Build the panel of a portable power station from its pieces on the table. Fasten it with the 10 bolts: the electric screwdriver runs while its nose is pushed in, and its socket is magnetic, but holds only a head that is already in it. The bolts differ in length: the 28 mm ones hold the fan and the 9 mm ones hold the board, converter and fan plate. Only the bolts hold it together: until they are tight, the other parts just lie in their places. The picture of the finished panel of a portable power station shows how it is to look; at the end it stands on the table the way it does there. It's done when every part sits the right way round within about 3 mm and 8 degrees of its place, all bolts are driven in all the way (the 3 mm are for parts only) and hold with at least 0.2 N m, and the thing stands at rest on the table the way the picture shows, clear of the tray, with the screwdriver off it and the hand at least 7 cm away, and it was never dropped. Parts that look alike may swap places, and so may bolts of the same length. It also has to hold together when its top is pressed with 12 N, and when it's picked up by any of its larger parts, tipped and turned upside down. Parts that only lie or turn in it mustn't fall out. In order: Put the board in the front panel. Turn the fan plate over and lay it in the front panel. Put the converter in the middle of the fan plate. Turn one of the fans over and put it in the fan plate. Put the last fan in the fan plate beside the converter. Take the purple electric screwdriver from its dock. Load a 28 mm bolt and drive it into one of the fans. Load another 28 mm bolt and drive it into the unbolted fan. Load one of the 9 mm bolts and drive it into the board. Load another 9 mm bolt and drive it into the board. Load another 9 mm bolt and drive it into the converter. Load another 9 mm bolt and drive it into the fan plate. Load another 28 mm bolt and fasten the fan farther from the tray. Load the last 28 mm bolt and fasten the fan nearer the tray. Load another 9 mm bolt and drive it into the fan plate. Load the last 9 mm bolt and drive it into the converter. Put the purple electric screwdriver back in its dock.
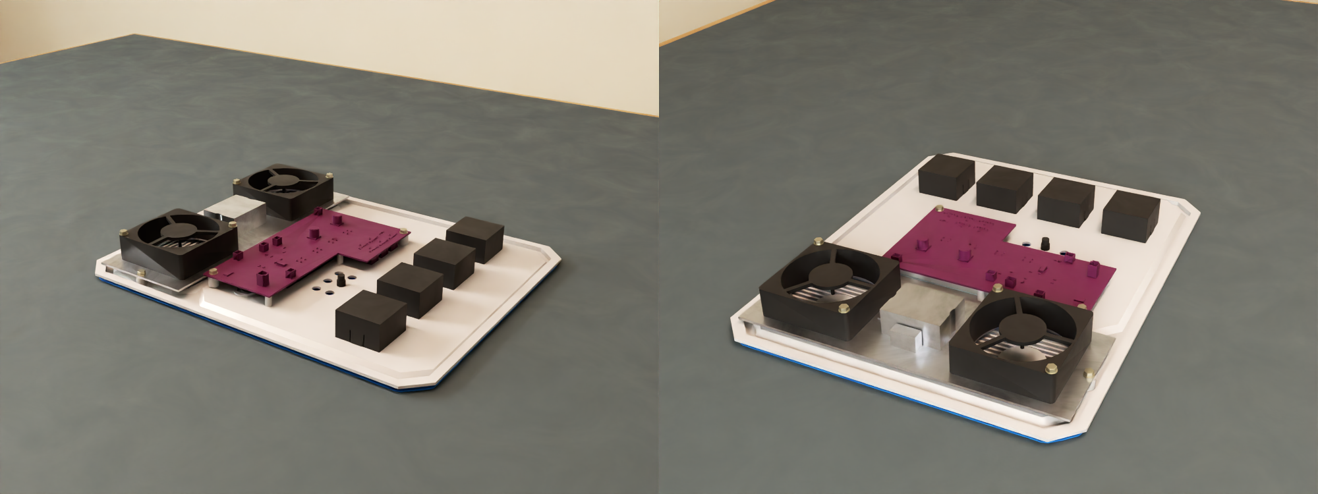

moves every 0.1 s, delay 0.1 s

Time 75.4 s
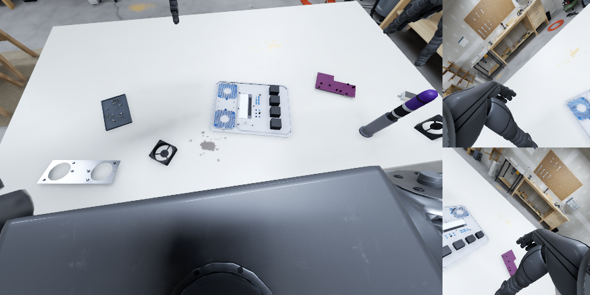C567 R590551327500600500485500599081t513490603i518589604m503589605r489590602l476588586e617511233 L473549356500600500514500401080t513510603i518411604m503410605r489410602l476412586e413512291 E492566

R499499499 L499499499
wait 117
E501494
E504476
E508456
E510447
E508458
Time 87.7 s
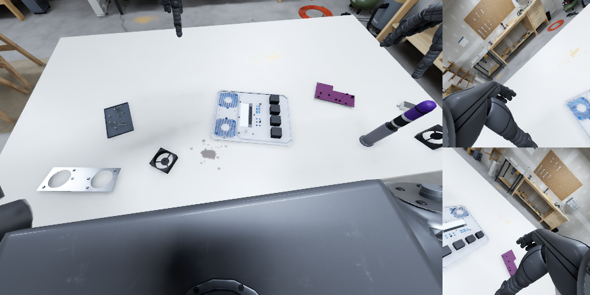C564 R593551323500600500487500599081t513490603i518589604m503589605r489590602l476588586e619511229 L477549354500600500513500401080t513510603i518411604m503410605r489410602l476412586e415512291 E492562

hold
hold
hold
hold
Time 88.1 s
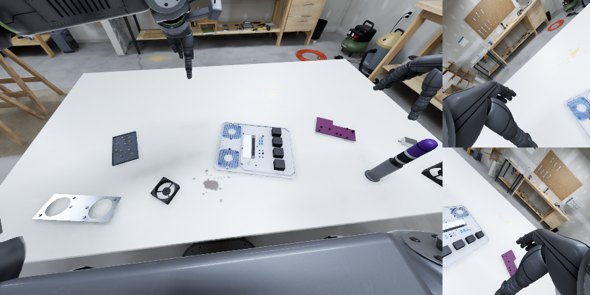C554 R596559320500600500489500599081t513490603i518589604m503589605r489590602l476588586e621519226 L481557353500600500511500401080t513510603i518411604m503410605r489410602l476412586e418520290 E494554

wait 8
R499498498
R499494498e500495501 L499495498
R499488498e500489501 L499488498e500489500
R499480499e500480501 L499480498e500481500
R499473499e500472501 L499472499e500473501
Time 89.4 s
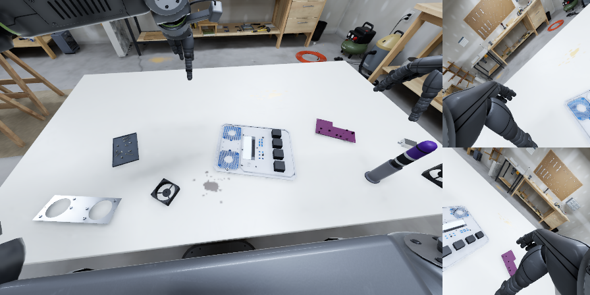C554 R596558320500600500489500599081t513490603i518589604m503589605r489590602l476588586e621518225 L481556353500600500511500401080t513510603i518411604m503410605r489410602l476412586e418519290 E494554

R499465499e500465501 L499465499e500466501
R499459499e501459501 L499460499e500460501
R499455499e501455501 L499455499e500455501
R499452498e502451501 L499452499e499451502
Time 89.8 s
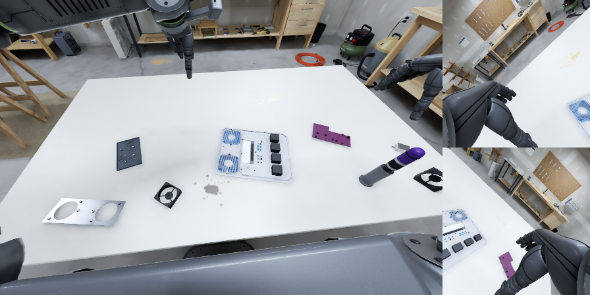C555 R592550324500600500488500599081t513490603i518589604m503589605r489590602l476588586e617511229 L477548357500600500512500401080t513510603i518411604m503410605r489410602l476412586e414511293 E494554

R499451498e504449501 L499451498e499449503
R499451498e506448501 L499452499e497449505
R499453499e508449502 L499453498e496450507
R499458499e510451502 L499458499e495453509
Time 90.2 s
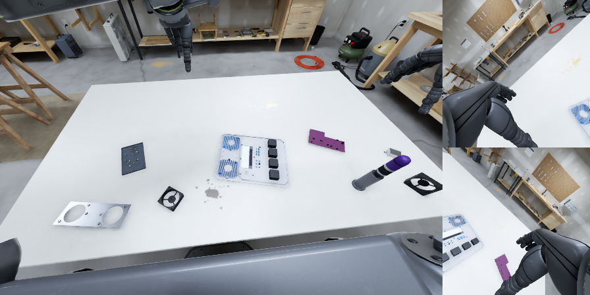C554 R596553320500600500489500599081t513490603i518589604m503589605r489590602l476588586e617515224 L481551354500600500510500401080t513510603i518411604m503410605r489410602l476412586e419516289 E494554

R499463499e512455502 L499463499e494457510
R499470498e513462502 L499470499e493463511
R499478498e514469502 L499478499e493471512
R499487498e513478502 Le493480511
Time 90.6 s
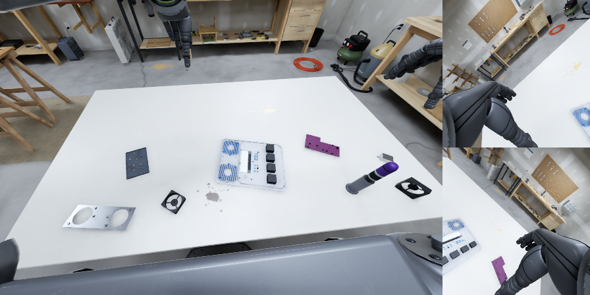C554 R596546319500600499490500600081t513490603i518589604m503589605r489590602l476588586e615509223 L481544354500600500509500400080t513510603i518411604m503410605r489410602l476412586e419509289 E494554

Re512485502 Le493488510
hold
hold
hold
